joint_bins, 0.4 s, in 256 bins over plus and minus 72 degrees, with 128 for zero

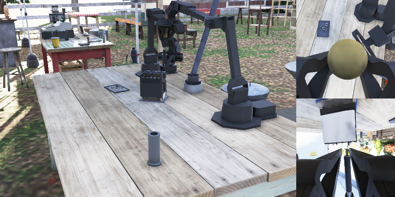R joints 99 4 131 -103 56 -45, 156 -46 161, 71 66 -25, -68 74 2, 15. L joints 79 14 60 1 75 -3, 161 -44 305, 9 -49 -87, -99 -16 -1, 35. Camera 897 1484 525, -36 -88 -31, -92 39 -2

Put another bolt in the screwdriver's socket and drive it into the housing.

130 127 129 130 129 128 57 128 128 128 128 128 128 97
